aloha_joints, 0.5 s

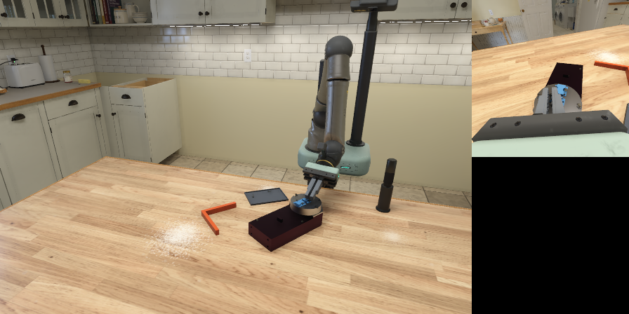R joints -10 31 0 131 -151 50 -9, 604 13 102, 88 -23 -41, -25 -97 0, 6. Torso joints 430. Base. Camera 1518 95 608, -87 -32 -38, -34 94 -2
[-0.169, 0.544, 0.004, 2.295, -2.639, 0.880, -0.159, 0.05, 0.430, 0.000, 0.000, 0.000]

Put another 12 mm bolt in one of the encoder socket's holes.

[-0.165, 0.552, 0.004, 2.287, -2.645, 0.878, -0.157, 0.00, 0.430, 0.000, 0.000, 0.000]
